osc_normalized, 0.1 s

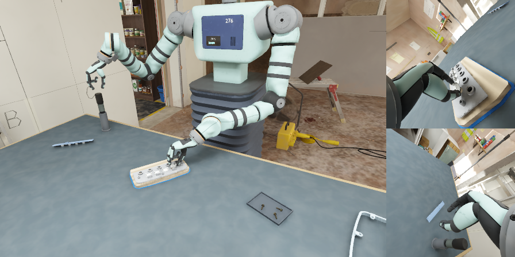R 401 -445 277, 0 0 -100, 76 -65 0, 15, tips 13 20 104, 13 59 105, 5 36 62. L 448 -21 40, 32 -20 -93, -77 51 -37, 9, tips 13 -24 105, 13 -54 105, 6 -38 54. Base. Camera 1032 449 549, -75 -49 -44, -52 85 -4

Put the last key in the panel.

[0.000, 0.000, 0.000, 0.000, 0.000, 0.000, 0.64, 0.000, 0.000, 0.000, 0.000, 0.000, 0.000, 0.000, 0.000, 0.000, 0.002, 0.000, -0.010, 0.000, 0.000, 0.000, 1.00, 0.000, 0.000, 0.000, 0.000, 0.000, 0.000, 0.000, 0.000, 0.000, 0.000, 0.000, 0.000]
